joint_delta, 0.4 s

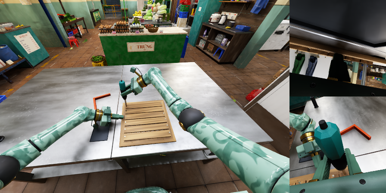R joints 63 -4 -26 51 98 -90 -39, 616 79 162, 2 85 -52, 100 -3 -1, 32. L joints 47 39 -57 81 127 -55 117, 525 107 30, 15 -85 -50, 99 17 0, 0. Torso joints 283. Base. Head -6 45. Camera 168 -8 561, 70 -7 -71, -10 -100 0

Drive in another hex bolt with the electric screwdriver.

R506504496516502489524492 L501500498500496500501500 B500500500
